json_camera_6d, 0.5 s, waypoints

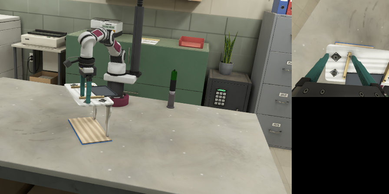R -260 0 1370, -9 94 33, -44 -33 83, 76. Camera 669, 9 -94 -32
{"arm": {"position": [-0.260, 0.000, 1.370], "rotation": [-0.891, 0.069, -0.449, -0.445, -0.334, 0.831], "gripper": 0.076}}

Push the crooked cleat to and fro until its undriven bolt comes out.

{"arm": {"position": [-0.259, -0.015, 1.365], "rotation": [-0.996, -0.077, -0.053, -0.025, -0.331, 0.943], "gripper": 0.060}}
